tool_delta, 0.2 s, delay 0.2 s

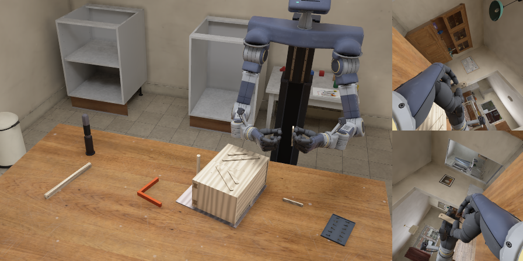R 359 896 1389, 92 -29 -26, -27 1 -96, 12, tips 17 28 106, 17 66 108, 6 43 74, -10 41 66, -21 39 59. L 389 873 1379, -93 -28 26, 27 0 96, 4, tips 18 -33 106, 18 -59 108, 6 -45 63, -10 -43 56, -22 -42 51. Base. Camera 1230, 1 53 85, 100 -2 0

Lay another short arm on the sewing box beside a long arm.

R491500530502504504501t500499500i500501500m499500500r500500500l500500500 L500500500500500500496t500492495i502509495m500501501r500500500l500500500 B500500500
